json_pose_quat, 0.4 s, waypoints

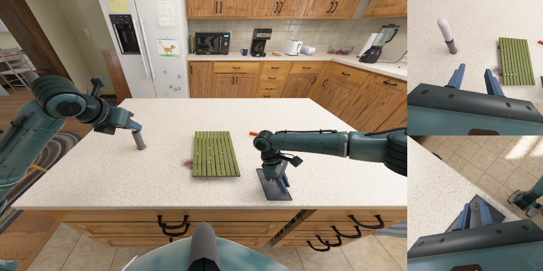R 398 -312 44, -39 -47 -79, -77 63 0, 22. L 491 246 262, 64 -11 -76, -17 -98 0, 45. Base. Head 0 39. Camera 115 0 526, 78 0 -63, 0 -100 0
{"right": {"position": [0.398, -0.312, 0.044], "rotation": [0.290, 0.405, -0.856, 0.138], "gripper": 0.022}, "left": {"position": [0.491, 0.246, 0.262], "rotation": [0.028, 0.936, -0.083, 0.342], "gripper": 0.045}, "base": [0.000, 0.000, 0.000], "head": [0.001, 0.679]}

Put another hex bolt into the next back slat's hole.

{"right": {"position": [0.398, -0.311, 0.033], "rotation": [0.296, 0.404, -0.854, 0.140], "gripper": 0.019}, "head": [-0.001, 0.679]}
